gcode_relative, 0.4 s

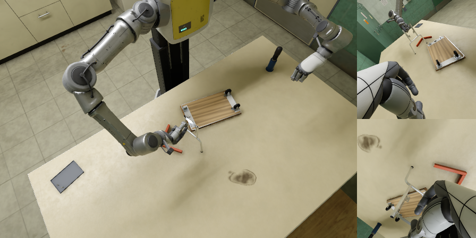R 507 -301 997, -20 98 -4, 1 -4 -100, 3, tips 17 37 122, 19 66 124, 7 47 80, -11 44 71. L 607 299 999, 0 1 -100, 0 100 1, 5, tips 17 -36 122, 19 -67 124, 7 -47 80, -11 -44 71. Base. Camera 880 -543 1894, -42 23 -88, 56 83 -5

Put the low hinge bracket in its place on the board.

T1 G91 G1 X-2.2 Y14.3 Z0.0 A0.0 B0.1 C0.5 S3.0
T2 G91 G1 X0.0 Y0.0 Z0.0 A0.0 B0.0 C0.0 S5.4
